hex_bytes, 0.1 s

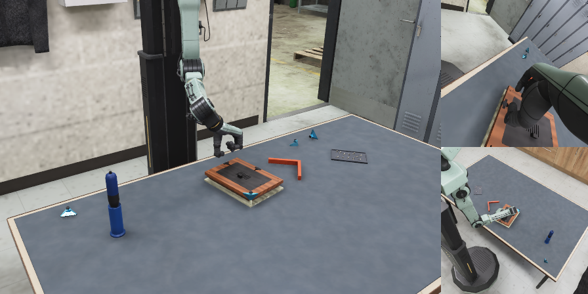R 36 760 1472, 6 100 -1, 76 -4 65, 19, tips 22 29 128, 23 83 130, 8 53 89, -13 48 79. Base. Camera 836, 0 44 90, 100 -1 0

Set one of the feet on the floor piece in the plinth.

7FC804795800800800D4E800800800800800800800800800800800800800800800
